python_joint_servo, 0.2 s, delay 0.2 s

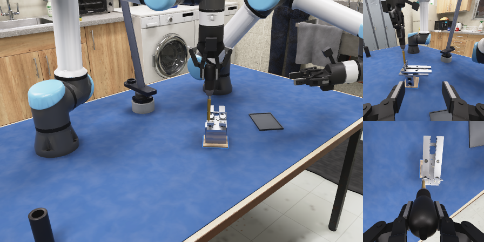R joints 31 5 95 99 88 -104, 427 -28 276, -3 3 -100, 71 71 0, 35. L joints -13 41 69 29 58 5, 567 268 220, -70 -70 -14, -71 70 0, 60. Camera 1119 -760 592, -68 59 -44, 66 75 -1
right.servo_j([0.547, 0.083, 1.665, 1.735, 1.532, -1.809])
right.gripper.move(0.035)
left.servo_j([-0.225, 0.710, 1.208, 0.514, 1.015, 0.091])
left.gripper.move(0.060)

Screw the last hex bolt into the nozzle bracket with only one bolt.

right.servo_j([0.547, 0.085, 1.675, 1.747, 1.532, -1.809])
right.gripper.move(0.000)
